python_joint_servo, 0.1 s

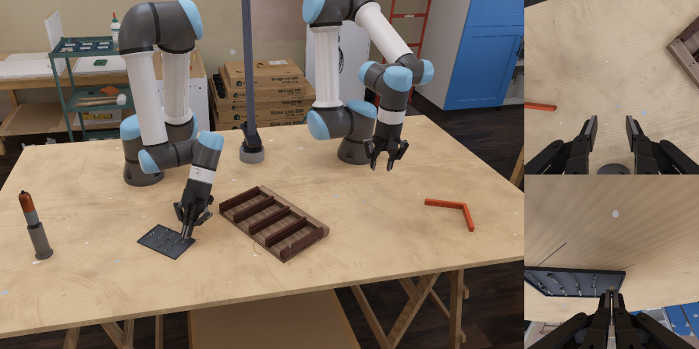R joints 16 17 145 186 118 47, 464 -279 805, 48 -35 -81, 59 81 0, 2. L joints -8 -15 127 112 89 -23, 430 331 949, 0 0 -100, -26 -97 0, 40. Camera 1469 -268 1615, -83 18 -53, 20 98 1
right.servo_j([0.283, 0.295, 2.522, 3.240, 2.054, 0.813])
right.gripper.move(0.002)
left.servo_j([-0.133, -0.257, 2.209, 1.955, 1.555, -0.395])
left.gripper.move(0.040)

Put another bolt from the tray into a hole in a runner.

right.servo_j([0.315, 0.165, 2.405, 2.867, 2.009, 0.956])
right.gripper.move(0.000)
left.servo_j([-0.133, -0.258, 2.210, 1.957, 1.556, -0.394])
